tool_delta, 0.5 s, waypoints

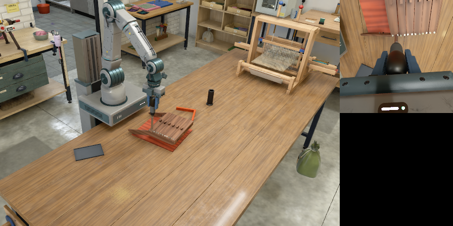R -52 861 1361, -3 100 -4, 86 0 -50, 34. Base. Camera 1863, 2 55 83, 100 -4 0

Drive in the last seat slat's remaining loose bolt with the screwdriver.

R505504500500497500490 B500500500
